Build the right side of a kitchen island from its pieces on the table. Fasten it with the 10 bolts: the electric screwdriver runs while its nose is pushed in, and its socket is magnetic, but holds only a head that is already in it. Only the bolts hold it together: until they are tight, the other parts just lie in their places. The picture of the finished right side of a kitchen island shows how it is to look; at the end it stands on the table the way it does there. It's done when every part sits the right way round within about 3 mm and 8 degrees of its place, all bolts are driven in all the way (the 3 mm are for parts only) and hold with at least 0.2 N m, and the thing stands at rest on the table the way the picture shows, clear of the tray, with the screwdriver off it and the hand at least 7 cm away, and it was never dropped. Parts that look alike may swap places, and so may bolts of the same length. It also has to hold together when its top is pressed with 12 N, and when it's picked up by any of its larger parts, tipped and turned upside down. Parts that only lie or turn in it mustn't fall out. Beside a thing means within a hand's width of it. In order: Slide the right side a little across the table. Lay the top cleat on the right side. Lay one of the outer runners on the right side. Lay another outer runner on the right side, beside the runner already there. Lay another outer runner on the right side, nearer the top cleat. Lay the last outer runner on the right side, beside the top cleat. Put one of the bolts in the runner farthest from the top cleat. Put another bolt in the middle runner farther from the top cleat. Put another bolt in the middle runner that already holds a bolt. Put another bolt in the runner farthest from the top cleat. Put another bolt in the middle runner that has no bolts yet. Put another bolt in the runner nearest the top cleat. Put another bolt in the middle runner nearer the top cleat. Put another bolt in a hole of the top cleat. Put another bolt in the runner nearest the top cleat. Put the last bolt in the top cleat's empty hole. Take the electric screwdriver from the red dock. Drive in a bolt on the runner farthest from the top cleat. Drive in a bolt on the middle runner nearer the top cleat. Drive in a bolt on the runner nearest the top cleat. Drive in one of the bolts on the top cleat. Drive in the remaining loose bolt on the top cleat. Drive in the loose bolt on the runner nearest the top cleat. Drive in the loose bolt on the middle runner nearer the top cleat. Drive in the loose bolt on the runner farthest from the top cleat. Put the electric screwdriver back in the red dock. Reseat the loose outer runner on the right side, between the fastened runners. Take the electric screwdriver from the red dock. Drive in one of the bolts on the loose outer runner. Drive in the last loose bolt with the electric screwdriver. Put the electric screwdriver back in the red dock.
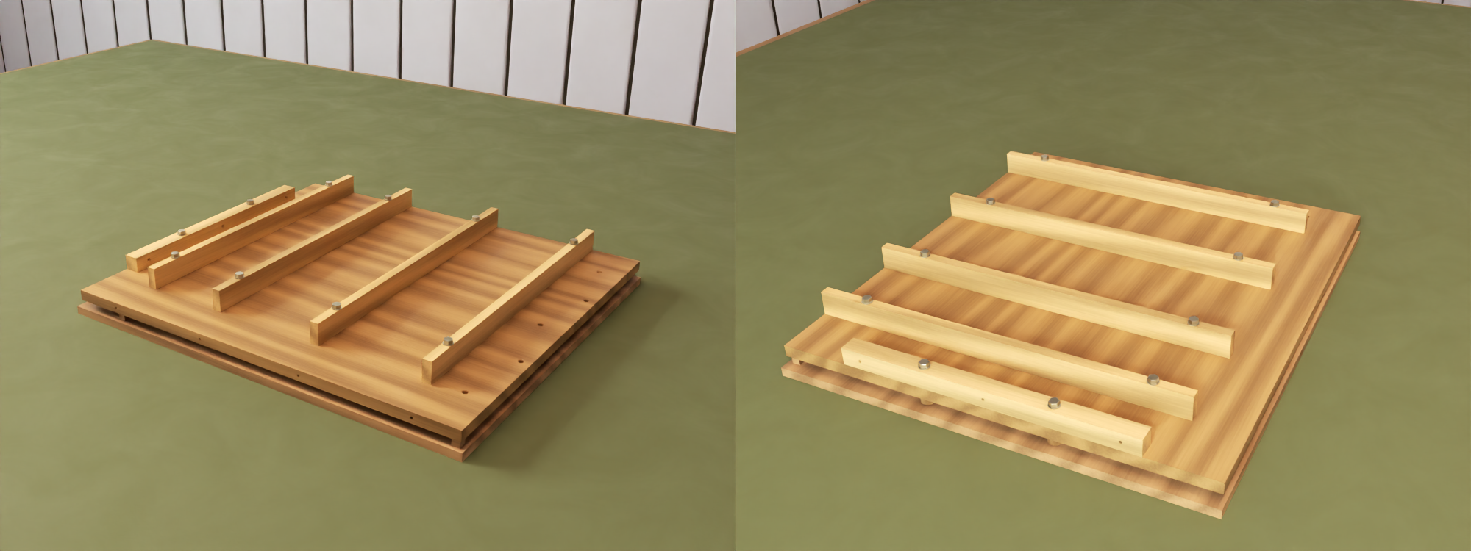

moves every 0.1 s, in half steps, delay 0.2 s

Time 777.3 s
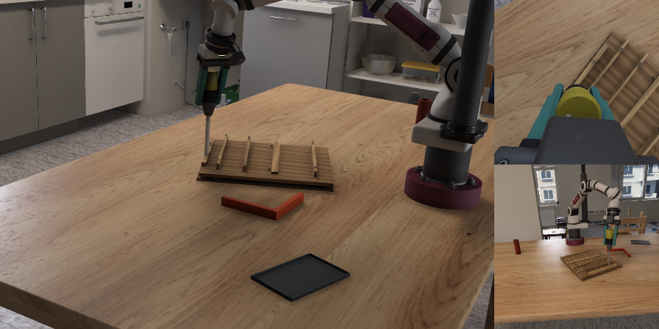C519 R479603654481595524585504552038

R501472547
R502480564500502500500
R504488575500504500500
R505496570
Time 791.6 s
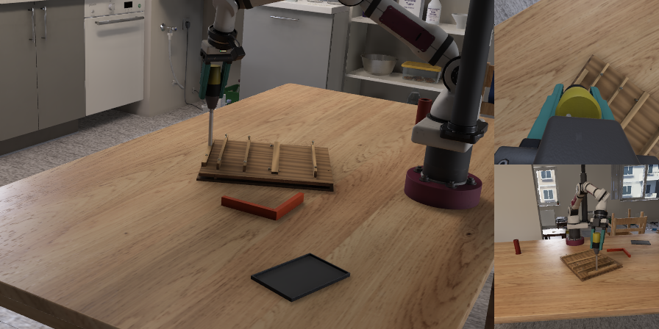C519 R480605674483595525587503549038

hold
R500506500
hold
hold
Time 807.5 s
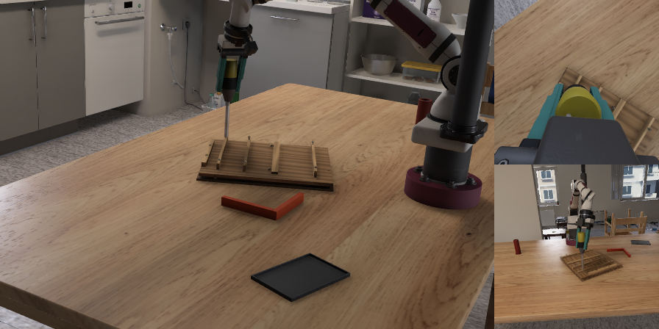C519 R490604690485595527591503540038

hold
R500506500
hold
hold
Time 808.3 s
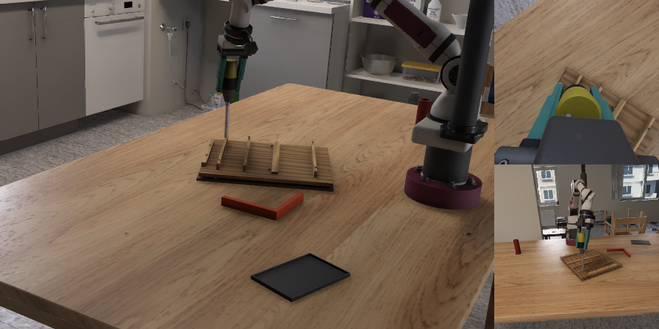C519 R490604690485595526591503540038

R502506499
hold
R500506500
hold
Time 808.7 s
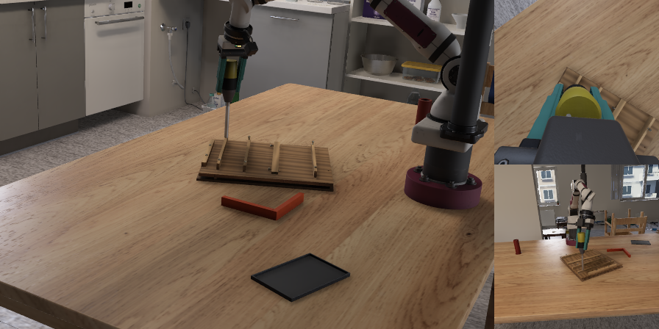C519 R490604690485595527591503540038

hold
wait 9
R500506500498500501500
R500506500498498501500
R500504500500496500500
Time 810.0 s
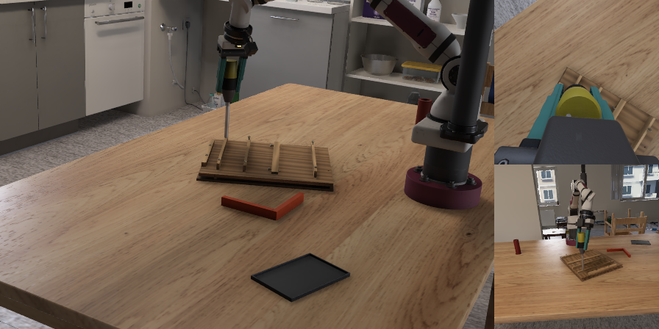C519 R490604690485595526591503540038

R500500500500496500500
R500498500500496500500
R500496500498496501500
R500492500
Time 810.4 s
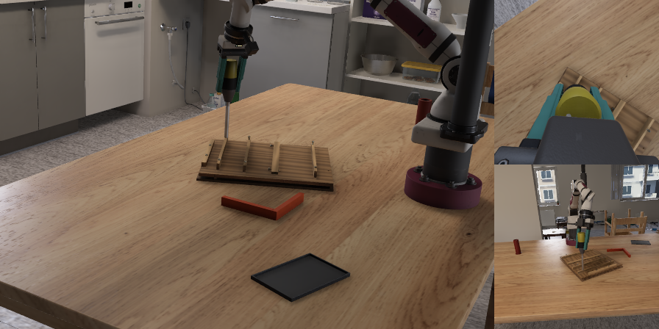C519 R490604690484595526590503542038

R500486500
R502476499500500500500
R507472500
R521472499
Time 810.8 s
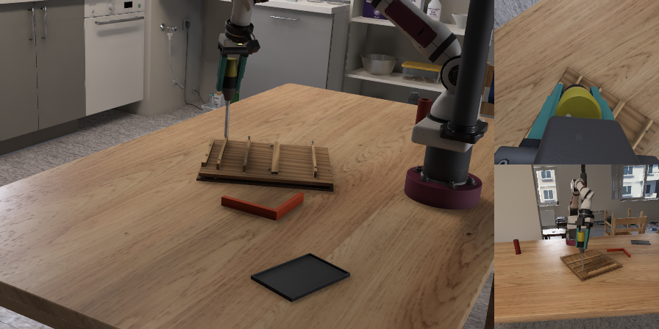C519 R490602690483595525590504544038

R535474499500502500500
R549478500500504500500
R557486500499506498500
R553496498
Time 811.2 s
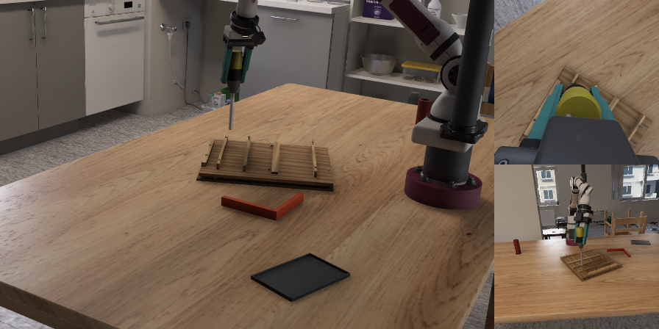C519 R495597690483595526590504543038

R540502496
R524504497499502498500
R509504499
R503502501
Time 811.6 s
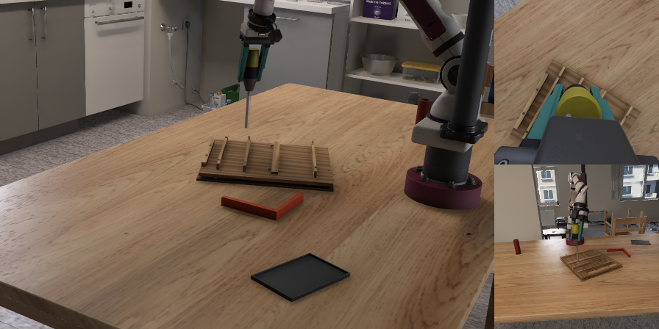C519 R505597690484595526591504541038

hold
hold
hold
hold
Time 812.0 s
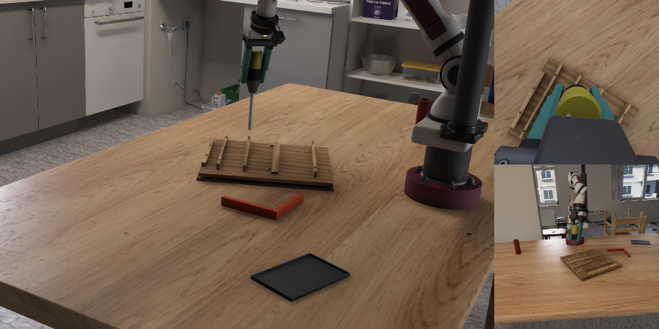C519 R505597690485595525591504541038

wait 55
R499504498
R499508498
R501510497
R501510497
R499510498
R500508500
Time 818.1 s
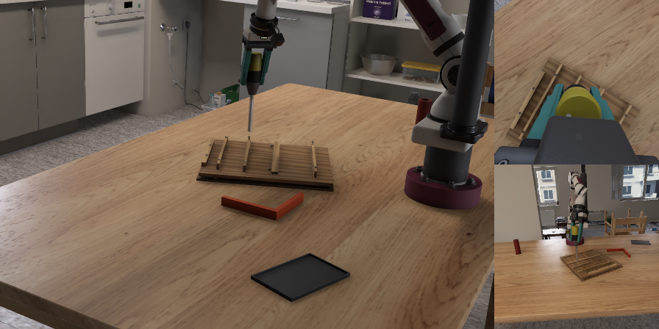C519 R505599689485595526591504541038

R500506500
R500506500
R500504500
R503504501
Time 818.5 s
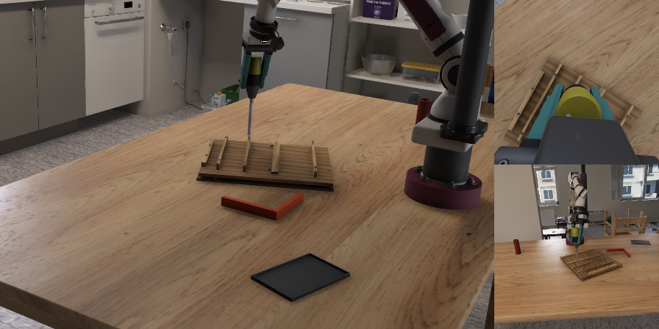C519 R505601689485595525591504541038

hold
R503506501
hold
R502508499
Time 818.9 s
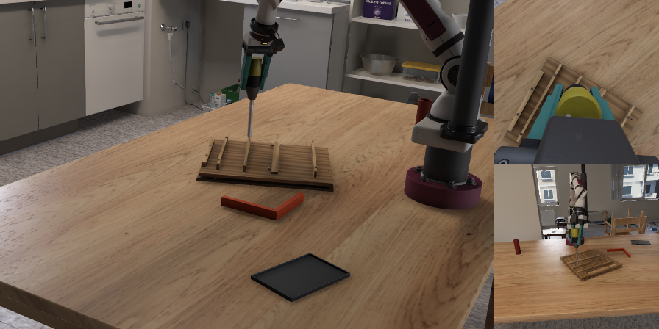C519 R505602689484595525591504541038

hold
R502508499
hold
hold
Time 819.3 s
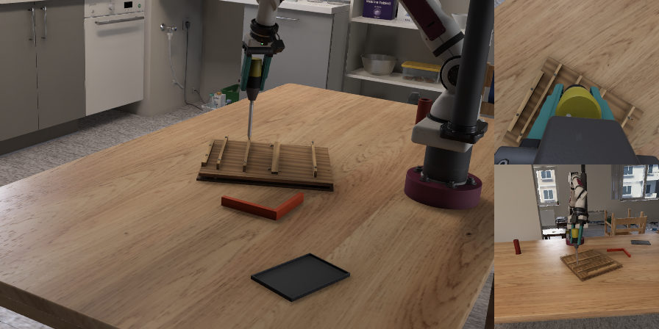C519 R505602689484595526591504541038

R502506499
hold
hold
hold
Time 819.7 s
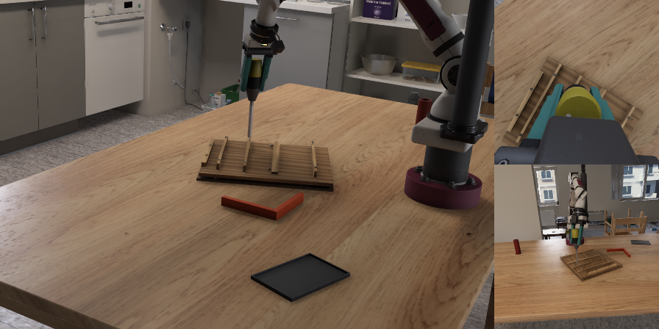C519 R505603689484595526591504541038

hold
hold
R503508501
hold
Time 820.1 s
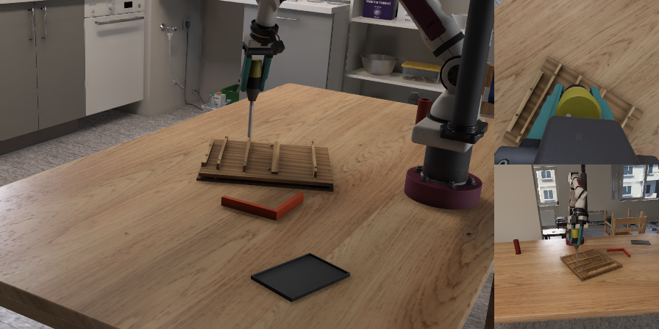C519 R505603689484595526591504541038

R500506500
hold
R500506500
hold
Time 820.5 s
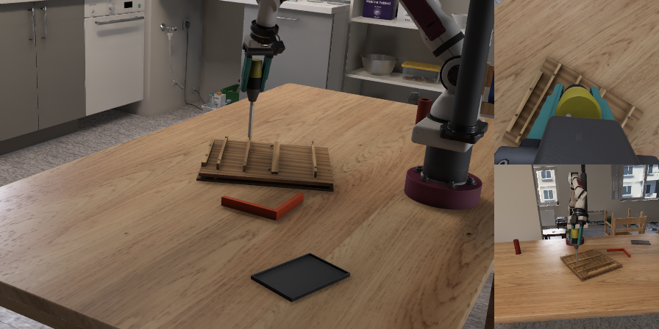C519 R505603689485595526591504541038

hold
hold
hold
hold
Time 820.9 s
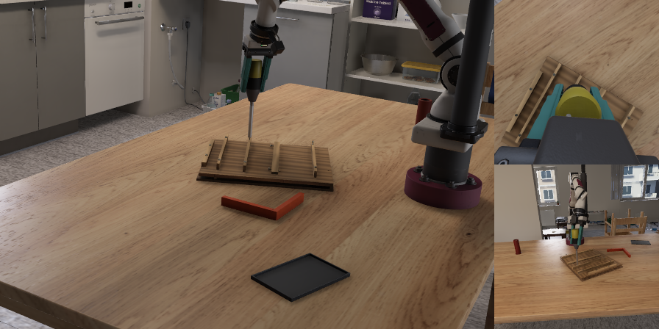C519 R505603689485595526591504541038

hold
hold
R500506500
hold
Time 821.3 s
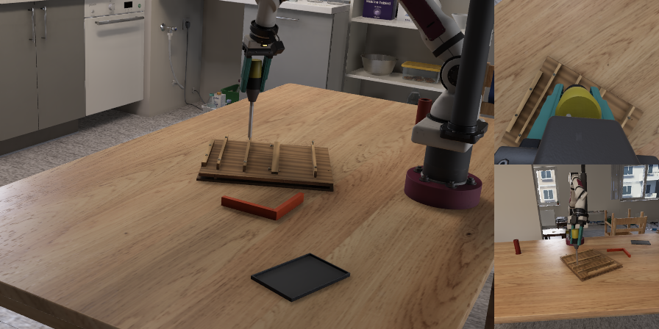C519 R505603689485595526591504541038

R502506499
hold
R500506500
R500506500
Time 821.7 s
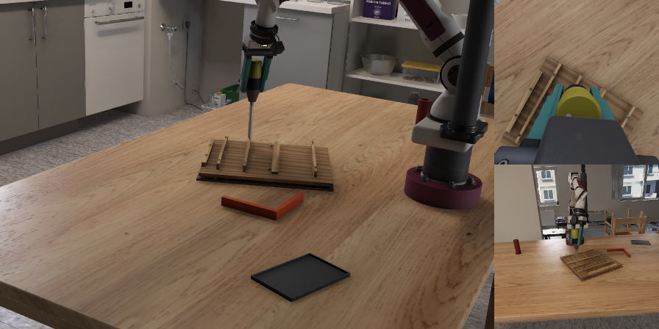C519 R505603689484595526591504541038

hold
hold
hold
R500506500
